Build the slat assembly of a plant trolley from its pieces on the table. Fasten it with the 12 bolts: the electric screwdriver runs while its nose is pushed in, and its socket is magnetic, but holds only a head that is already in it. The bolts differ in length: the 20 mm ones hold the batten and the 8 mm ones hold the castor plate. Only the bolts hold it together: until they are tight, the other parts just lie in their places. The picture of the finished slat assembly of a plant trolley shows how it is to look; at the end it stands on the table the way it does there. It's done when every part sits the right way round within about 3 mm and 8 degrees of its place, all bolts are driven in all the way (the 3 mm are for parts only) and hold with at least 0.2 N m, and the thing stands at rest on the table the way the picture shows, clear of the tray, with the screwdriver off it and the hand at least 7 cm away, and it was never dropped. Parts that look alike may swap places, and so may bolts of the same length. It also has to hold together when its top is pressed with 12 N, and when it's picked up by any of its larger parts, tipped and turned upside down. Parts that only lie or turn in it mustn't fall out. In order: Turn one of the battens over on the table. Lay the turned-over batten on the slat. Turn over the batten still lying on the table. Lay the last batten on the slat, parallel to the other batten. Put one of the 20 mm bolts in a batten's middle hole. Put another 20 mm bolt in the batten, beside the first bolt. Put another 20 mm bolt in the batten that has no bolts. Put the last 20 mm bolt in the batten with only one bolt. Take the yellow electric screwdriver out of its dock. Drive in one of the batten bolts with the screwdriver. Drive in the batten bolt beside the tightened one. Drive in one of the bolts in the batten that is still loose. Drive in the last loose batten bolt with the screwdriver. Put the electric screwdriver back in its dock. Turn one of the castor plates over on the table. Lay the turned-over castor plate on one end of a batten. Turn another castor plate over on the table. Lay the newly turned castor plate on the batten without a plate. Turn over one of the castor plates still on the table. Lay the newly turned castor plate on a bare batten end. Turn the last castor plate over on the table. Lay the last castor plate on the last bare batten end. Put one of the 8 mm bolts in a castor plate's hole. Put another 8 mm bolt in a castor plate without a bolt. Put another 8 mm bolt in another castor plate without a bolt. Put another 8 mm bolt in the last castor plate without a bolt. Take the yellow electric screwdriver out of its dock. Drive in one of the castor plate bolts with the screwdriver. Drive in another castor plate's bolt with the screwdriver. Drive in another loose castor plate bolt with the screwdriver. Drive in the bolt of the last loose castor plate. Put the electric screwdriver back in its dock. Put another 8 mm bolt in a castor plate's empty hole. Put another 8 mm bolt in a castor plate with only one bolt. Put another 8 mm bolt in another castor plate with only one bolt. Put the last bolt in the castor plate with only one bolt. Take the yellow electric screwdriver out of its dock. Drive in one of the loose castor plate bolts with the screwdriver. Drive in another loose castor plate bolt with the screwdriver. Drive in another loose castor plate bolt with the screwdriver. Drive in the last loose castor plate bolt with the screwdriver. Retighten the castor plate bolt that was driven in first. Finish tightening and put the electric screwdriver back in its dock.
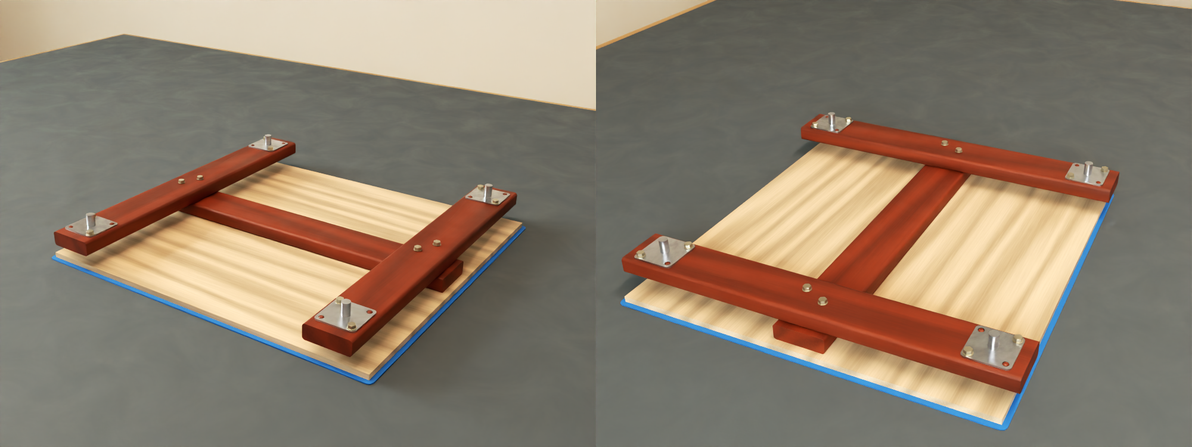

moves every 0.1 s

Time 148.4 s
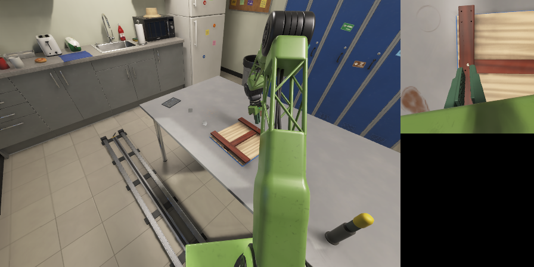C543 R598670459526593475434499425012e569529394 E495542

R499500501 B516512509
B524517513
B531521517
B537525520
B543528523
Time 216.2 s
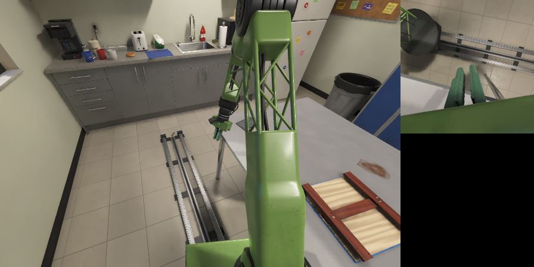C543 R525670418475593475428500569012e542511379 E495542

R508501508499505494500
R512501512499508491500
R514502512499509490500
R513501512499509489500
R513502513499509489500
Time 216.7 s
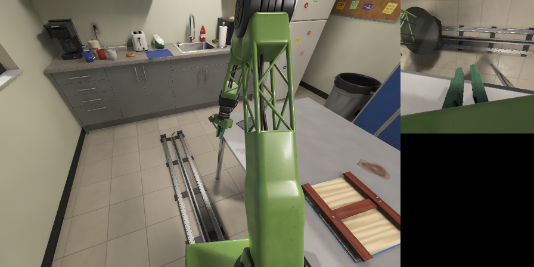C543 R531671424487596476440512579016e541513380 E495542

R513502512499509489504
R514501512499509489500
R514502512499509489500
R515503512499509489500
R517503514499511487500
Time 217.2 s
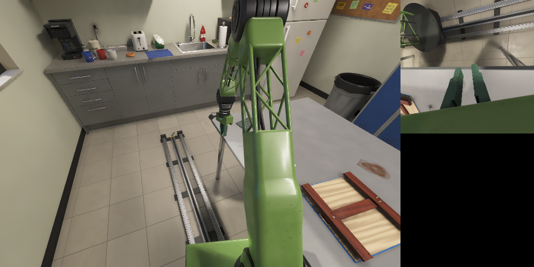C543 R538671431503597474459524588020e540516384 E495542

R521503519499515483500
R525504522498518480504
R528506524498518478500
R528506524498518478507
R528506523498519478500
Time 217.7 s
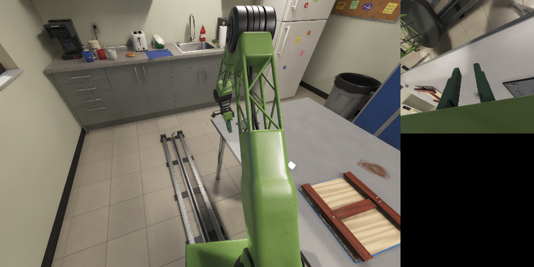C543 R551674443528590466500535594026e539527394 E495542

R528506523497519477500
R526506522497519477500
R525507522498519478503
R525507522498519478500
R524507522497518478500
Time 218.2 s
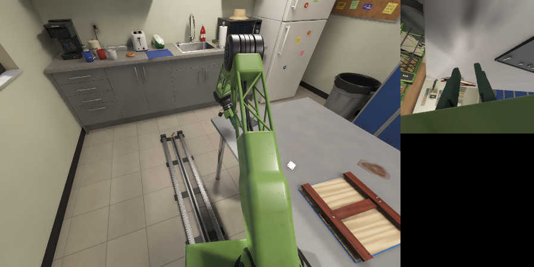C543 R565677456547572448548528583030e541549410 E495542

R524507522497518478500
R524507521498519478500
R523508520497518479500
R520507518497516481500
R515506514498512486500
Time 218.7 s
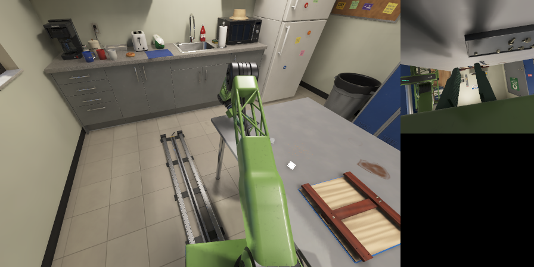C543 R577681468550549429580505559030e548577423 E495542

R510504508499508491500
R504502503
hold
hold
hold
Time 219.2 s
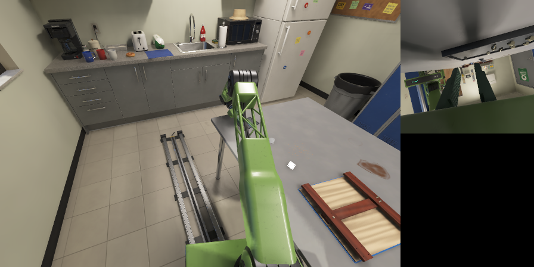C543 R579682470548545425585499553030e550584426 E495542

hold
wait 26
R500500500500500500486
R501502499500502500500
R503505497500505500485
R503507496499505500500
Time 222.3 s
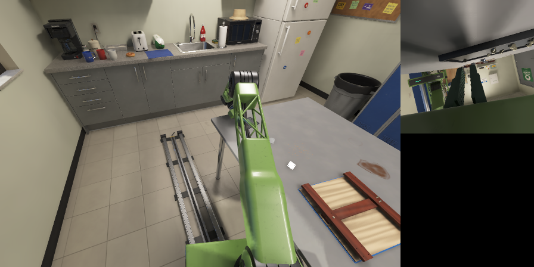C543 R580684470545545423587499550013e551585426 E495542

R502506497499503500500
R501504498500502500500
R501503499500501500496
R501502500
R501501500
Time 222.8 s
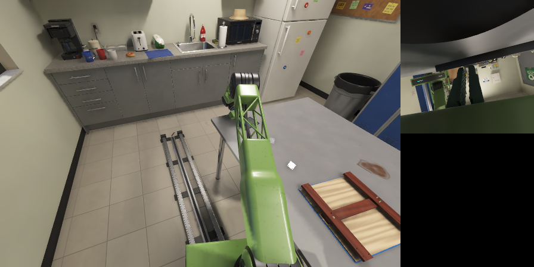C543 R581686469543544421588499548009e553587427 E495542

R501501500
R501503501
R500504501
R500503500
R500502500
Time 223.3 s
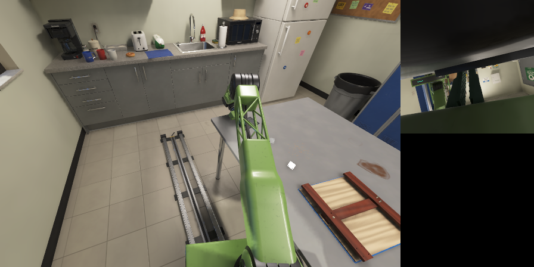C543 R581687469543544421588499548009e553588427 E495542

hold
hold
hold
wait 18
R500501500501500500491
hold
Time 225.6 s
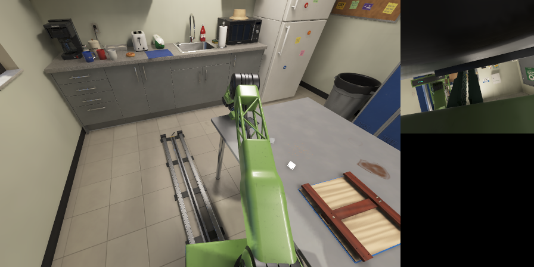C543 R581687469543545421588499548007e553588427 E495542

hold
hold
R500500500
R500495500
R500490500
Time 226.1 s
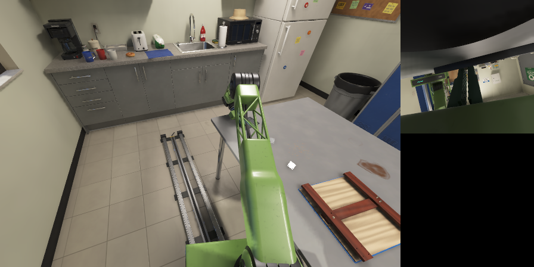C543 R581686469543545422588499548006e553587427 E495542

R500488500
R500490500
R500494500
hold
hold
